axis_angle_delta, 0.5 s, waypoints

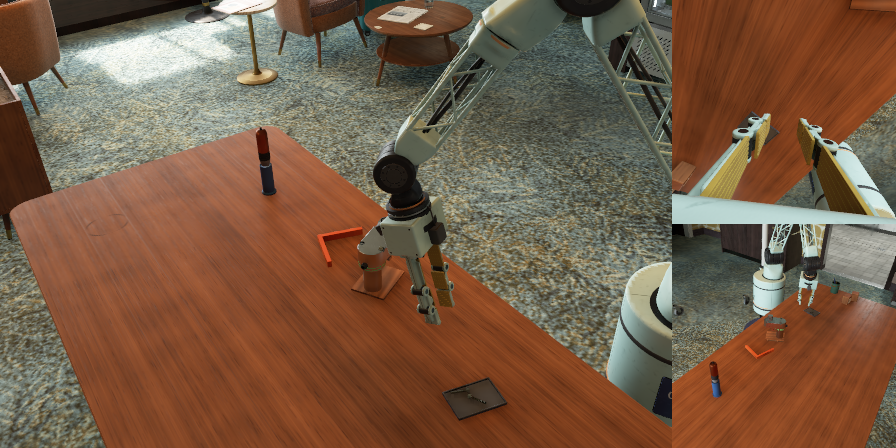R 169 -550 159, 7 27 -96, -94 35 3, 51. Base. Camera 1296 -429 1161, -79 -24 -57, -25 97 -6

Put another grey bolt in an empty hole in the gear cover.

position: 10.8 8.2 -9.7; rotation: 0.92 -0.35 0.19 23.8
